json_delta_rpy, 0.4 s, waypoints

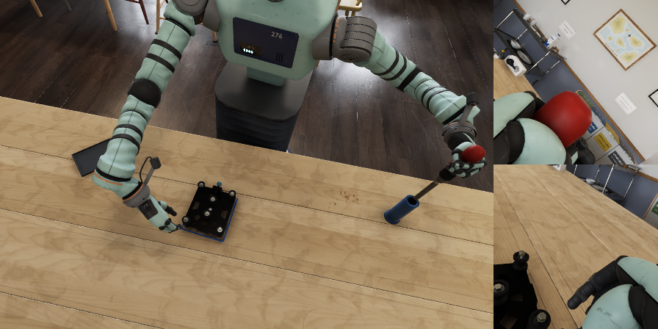R 622 -61 837, -31 30 -90, 71 71 -1, 15, tips 13 20 105, 13 58 105, 6 37 62. L 393 505 1081, 79 -61 9, -61 -78 10, 0, tips 13 -48 96, 16 -30 99, 4 -31 98. Base. Camera 846 158 1554, -53 -12 -84, -32 94 7

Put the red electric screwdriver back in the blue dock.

{"right": {"position": {"x": -0.1, "y": -0.3, "z": 0.1}, "rotation": {"roll": 0.1, "pitch": 0.0, "yaw": 0.0}, "thumb": {"thumb_x": 0.2, "thumb_y": -0.2, "thumb_z": -0.8}, "index": {"index_x": 0.0, "index_y": -0.4, "index_z": -0.3}, "middle": {"middle_x": 0.0, "middle_y": 0.1, "middle_z": 0.2}}, "left": {"position": {"x": -2.0, "y": -4.7, "z": -61.0}, "rotation": {"roll": 0.2, "pitch": 0.2, "yaw": 0.0}, "thumb": {"thumb_x": 8.1, "thumb_y": -15.1, "thumb_z": -9.3}, "index": {"index_x": -1.9, "index_y": 15.6, "index_z": -11.7}, "middle": {"middle_x": -0.3, "middle_y": 0.0, "middle_z": -0.5}}, "base": {"forward": 0.0, "left": -0.1, "turn_left": 0.0}}
